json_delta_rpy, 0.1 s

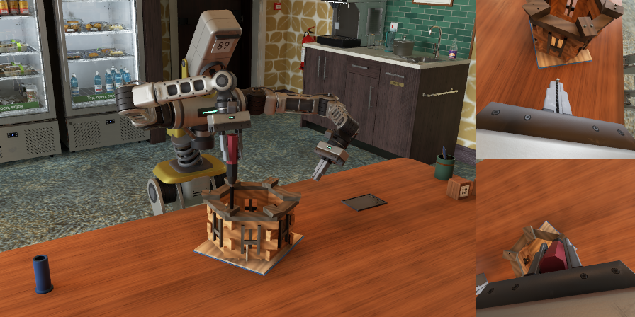R 537 -167 345, 30 -4 -95, -14 -99 0, 30. L 442 225 171, 5 -66 -75, -100 -8 0, 2. Base. Camera 1688 -857 827, -80 49 -34, 52 85 1

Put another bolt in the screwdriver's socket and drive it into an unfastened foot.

{"right": {"grip": 0.00}, "left": {"grip": 0.00}}
